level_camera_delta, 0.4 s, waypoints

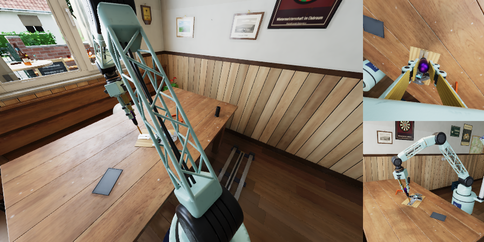R -367 494 738, 28 94 -17, -2 18 98, 34. Base. Head -56 37. Camera 1456, 0 60 80, 100 0 0

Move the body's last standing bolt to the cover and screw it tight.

R550459495513524509466 B500500500
